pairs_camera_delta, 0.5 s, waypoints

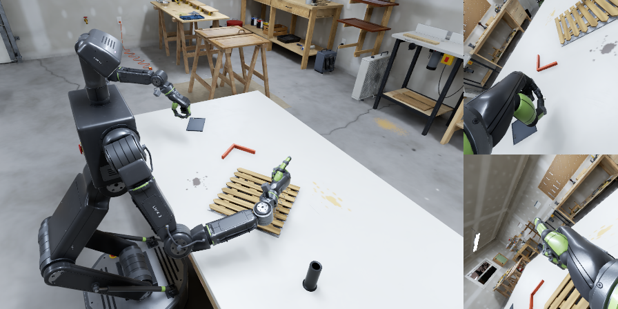R 160 36 1175, -24 -66 71, 97 -23 12, 0, tips 66 94 79, 22 35 64, 5 32 58, -12 29 53, -27 35 67. L -248 -181 1539, -4 80 59, -99 -10 7, 0, tips 17 -40 106, 19 -53 108, 6 -44 69, -10 -41 62, -22 -40 55. Base. Camera 942, 4 -81 -59

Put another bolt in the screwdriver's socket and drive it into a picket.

R: position x=-1 y=+5 z=+5 rotation rx=-0.2 ry=-0.1 rz=+0.1 grip=+1 thumb thumb_x=-1 thumb_y=+1 thumb_z=+0 index index_x=+0 index_y=+2 index_z=-3 middle middle_x=+0 middle_y=+4 middle_z=-2 ring ring_x=+0 ring_y=+2 ring_z=-2 little little_x=+0 little_y=+1 little_z=-2 | L: position x=-1 y=+0 z=+0 rotation rx=-0.1 ry=+0.0 rz=+0.0 thumb thumb_x=+0 thumb_y=-2 thumb_z=-1 index index_x=+0 index_y=+2 index_z=-1 middle middle_x=+0 middle_y=+0 middle_z=+0 ring ring_x=+0 ring_y=+0 ring_z=+0 little little_x=+0 little_y=+0 little_z=+0 | base forward=+0 left=+0 turn_left=+0.0
